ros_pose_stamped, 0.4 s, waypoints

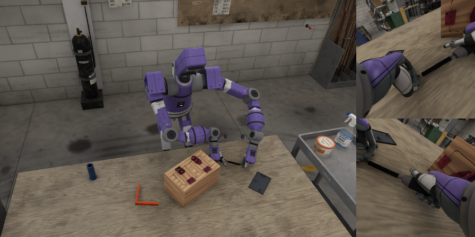R 420 148 -11, 3 8 -100, 96 -27 0, 0, tips 65 96 78, 21 30 73, 6 27 62, -11 24 58. L 484 312 -5, -7 -26 -96, -94 34 -3, 0, tips 19 -40 106, 19 -54 107, 7 -45 63, -10 -42 57. Base. Camera 1486 -469 1386, -73 23 -64, 27 96 3
right_pose: {position: {x: 0.4205, y: 0.1478, z: -0.0112}, orientation: {x: -0.797, y: -0.603, z: -0.033, w: 0.023}}
right_gripper: {position: 0.0000}
right_thumb: {thumb_x: 0.0650, thumb_y: 0.0960, thumb_z: 0.0781}
right_index: {index_x: 0.0209, index_y: 0.0298, index_z: 0.0732}
right_middle: {middle_x: 0.0060, middle_y: 0.0271, middle_z: 0.0617}
right_ring: {ring_x: -0.0114, ring_y: 0.0238, ring_z: 0.0578}
left_pose: {position: {x: 0.4835, y: 0.3117, z: -0.0049}, orientation: {x: 0.568, y: -0.811, z: 0.090, w: 0.104}}
left_gripper: {position: 0.0000}
left_thumb: {thumb_x: 0.0187, thumb_y: -0.0404, thumb_z: 0.1057}
left_index: {index_x: 0.0194, index_y: -0.0543, index_z: 0.1069}
left_middle: {middle_x: 0.0067, middle_y: -0.0445, middle_z: 0.0632}
left_ring: {ring_x: -0.0099, ring_y: -0.0424, ring_z: 0.0566}
base: {forward: 0.0000, left: 0.0000, turn_left: 0.000}

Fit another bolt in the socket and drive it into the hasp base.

right_pose: {position: {x: 0.4215, y: 0.1505, z: -0.0112}, orientation: {x: -0.797, y: -0.603, z: -0.030, w: 0.021}}
right_thumb: {thumb_x: 0.0646, thumb_y: 0.0952, thumb_z: 0.0802}
right_index: {index_x: 0.0209, index_y: 0.0318, index_z: 0.0702}
right_middle: {middle_x: 0.0049, middle_y: 0.0302, middle_z: 0.0601}
right_ring: {ring_x: -0.0114, ring_y: 0.0269, ring_z: 0.0575}
left_pose: {position: {x: 0.4835, y: 0.3117, z: -0.0069}, orientation: {x: 0.568, y: -0.811, z: 0.090, w: 0.105}}
left_thumb: {thumb_x: 0.0187, thumb_y: -0.0394, thumb_z: 0.1057}
left_index: {index_x: 0.0193, index_y: -0.0553, index_z: 0.1069}
left_ring: {ring_x: -0.0098, ring_y: -0.0417, ring_z: 0.0573}
base: {forward: -0.0001, left: 0.0002, turn_left: 0.000}
